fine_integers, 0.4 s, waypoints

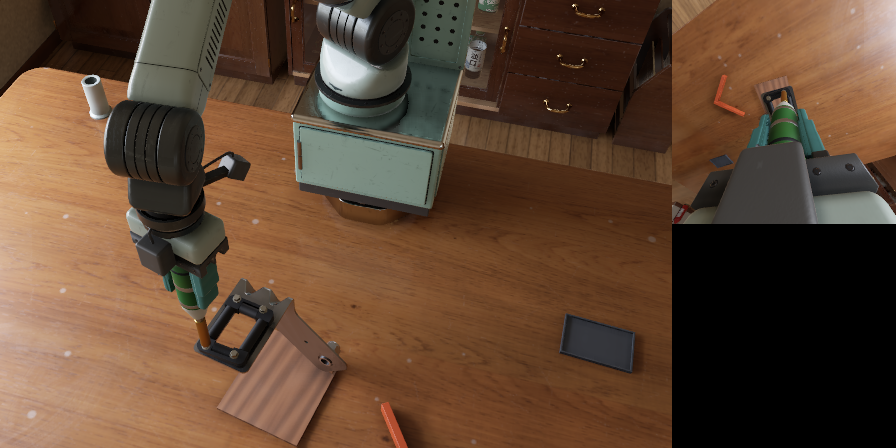R 518 -112 335, 2 0 -100, -27 -96 0, 38. Camera 923 170 1002, -62 -16 -77, -26 96 1
51761,-11181,33451,-31111,4263,-332,3755

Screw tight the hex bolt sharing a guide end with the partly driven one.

51464,-11161,33070,-31171,4280,-75,2756
